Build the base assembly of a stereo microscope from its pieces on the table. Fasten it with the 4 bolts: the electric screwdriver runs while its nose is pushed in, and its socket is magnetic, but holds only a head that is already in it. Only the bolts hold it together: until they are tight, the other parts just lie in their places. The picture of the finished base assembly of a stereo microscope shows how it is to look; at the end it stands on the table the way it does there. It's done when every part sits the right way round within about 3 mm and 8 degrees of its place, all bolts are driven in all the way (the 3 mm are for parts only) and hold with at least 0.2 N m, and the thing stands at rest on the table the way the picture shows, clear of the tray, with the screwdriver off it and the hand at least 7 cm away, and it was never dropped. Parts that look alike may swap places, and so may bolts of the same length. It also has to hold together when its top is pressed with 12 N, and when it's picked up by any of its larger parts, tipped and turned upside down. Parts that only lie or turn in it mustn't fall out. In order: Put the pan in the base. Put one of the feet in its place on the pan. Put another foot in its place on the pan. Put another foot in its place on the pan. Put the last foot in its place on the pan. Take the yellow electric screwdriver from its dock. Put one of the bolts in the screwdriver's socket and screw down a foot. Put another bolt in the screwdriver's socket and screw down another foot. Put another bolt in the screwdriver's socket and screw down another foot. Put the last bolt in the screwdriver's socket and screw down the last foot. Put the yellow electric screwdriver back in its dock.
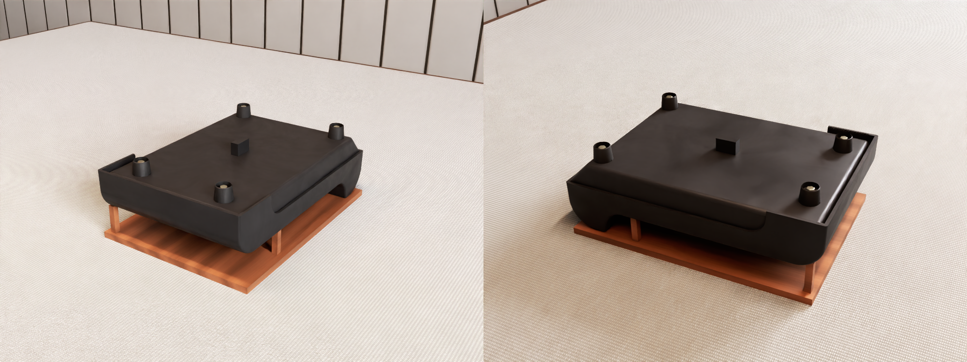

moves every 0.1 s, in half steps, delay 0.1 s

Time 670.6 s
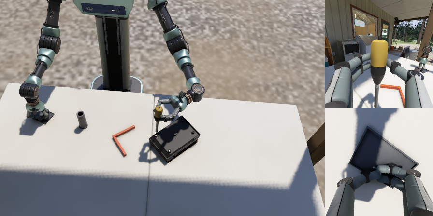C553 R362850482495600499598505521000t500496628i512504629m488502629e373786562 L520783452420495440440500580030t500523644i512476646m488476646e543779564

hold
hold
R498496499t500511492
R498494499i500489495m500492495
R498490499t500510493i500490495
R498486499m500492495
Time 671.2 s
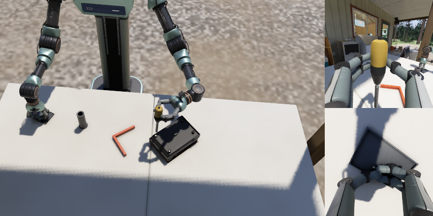C553 R362849482495600499598505521000t500496628i512504630m488502629e373786562 L520783452420495440440500580030t500523644i512476646m488476646e543779564

R497486501
Rt500503498i500496498m500499499
hold
R499496502
Rt500505497i500495498m500497498
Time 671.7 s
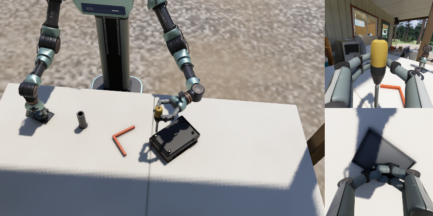C553 R362847482495600499598505520000t500496629i512504630m488503630e373786562 L520783452420495440440500580030t500523644i512476646m488476646e543779564

Rm500496498
hold
Rt500503498i500496498m500497499
Ri500497498m500498499
Rt500502498m500499499
Rt500503498
Rm500498498
Rt500504497i500496498m500497498
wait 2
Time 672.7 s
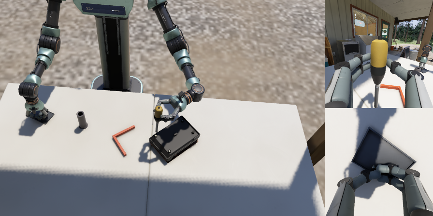C553 R362847482495600499598505520000t500496629i512503630m488503630e373786562 L520783452420495440440500580030t500523644i512476646m488476646e543779564

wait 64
Lt500477491
hold
hold
hold
hold
hold
hold
hold
hold
hold
hold
R501492503 L496494507
R501482503 L491494513497502501500
R512466503503508495500 L484492528492504503500
R530452502503522488500 L473488540487506505500
R552442499506536483500 L466486552481508506500
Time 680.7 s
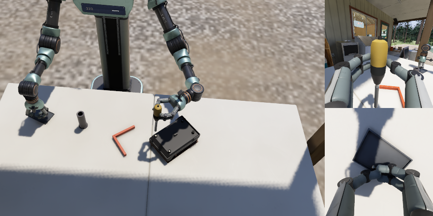C553 R364842482498600500599502516000t500496629i512503630m488503630e373786561 L517782456419492441441502581030t500523644i512476646m488476646e544782568

R568442502510548476500 L461484561479510507500
R575442501510554471500 L458486564478512509500
R575448501510554471500 L458486562479512507500
R576450499511554472500 L458486562479512507500
R579450499514554471500 L458486564476512508500
